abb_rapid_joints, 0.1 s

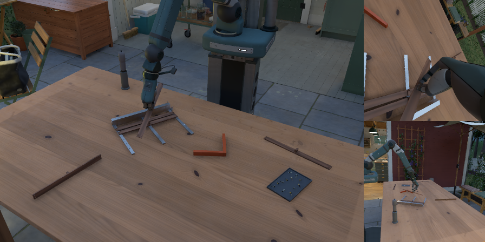R joints 20 44 107 12 -28, 534 -174 127, -34 -18 -92, 93 6 -36, 0, tips 16 37 124, 17 53 126, 6 45 63. Torso joints 711. Base. Camera 1603 468 880, -75 -35 -55, -41 91 -1
MoveAbsJ [19.9,43.8,106.7,11.9,-28.1], vmax, fine, tool0;
g_MoveTo 0.0;
Set_thumb [16.0,37.0,124.2];
Set_index [17.1,53.4,126.0];
Set_middle [6.3,44.9,62.9];
Set_torso [710.5];
Set_base [0.0,0.0,0.0];

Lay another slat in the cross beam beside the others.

MoveAbsJ [20.5,44.1,109.4,5.7,-20.8], vmax, fine, tool0;
Set_thumb [17.3,45.6,121.5];
Set_index [18.2,44.5,123.0];
Set_middle [6.3,45.0,63.0];
